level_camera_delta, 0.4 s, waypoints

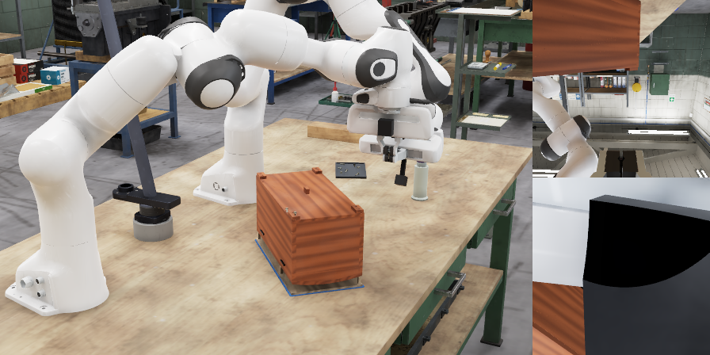R 286 512 1744, 0 100 0, 92 0 -39, 6. L 293 535 1755, -50 15 -85, 86 0 -51, 2. Camera 757, 0 32 95, 100 1 0

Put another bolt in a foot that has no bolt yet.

R500500500500500500494 L502500502500500500515
